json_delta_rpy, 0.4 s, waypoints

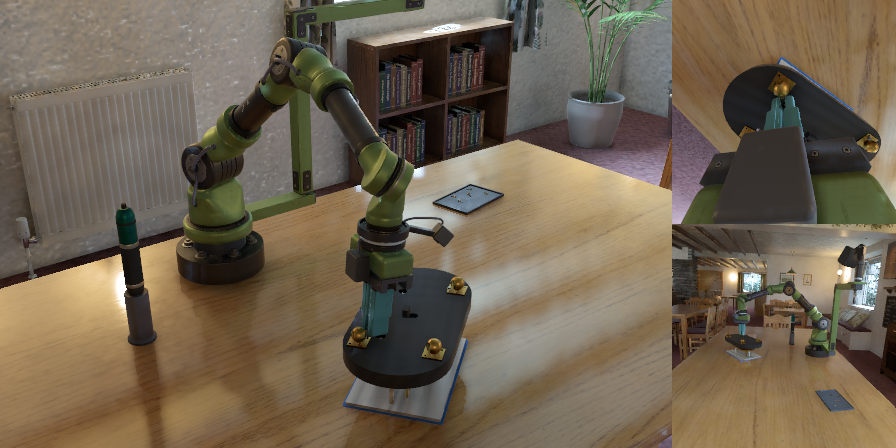R 514 -20 124, 0 -9 -100, -99 16 -1, 6. Camera 1268 -612 718, -74 52 -42, 58 81 -2

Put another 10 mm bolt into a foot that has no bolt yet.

{"arm": {"position": {"x": -0.9, "y": 0.2, "z": -3.3}, "grip": 0.00}}
